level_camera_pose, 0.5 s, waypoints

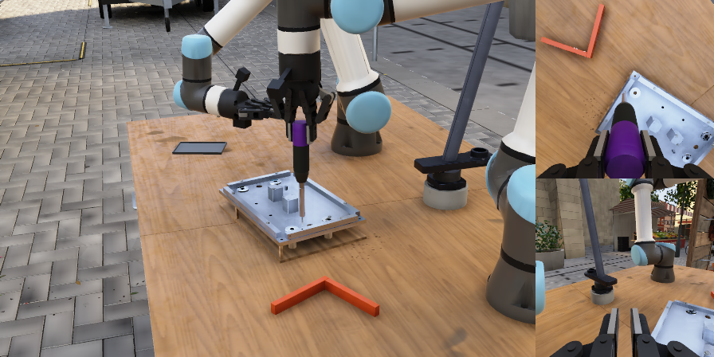R 6 437 1490, 85 6 -52, -52 0 -86, 12. L 50 367 1135, 1 100 2, -85 0 52, 31. Camera 1393, -1 38 93, 100 4 0
R502609623585506448448500414012 L512592534501600502415500552031

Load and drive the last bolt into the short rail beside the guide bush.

L512594534501600502415500552000
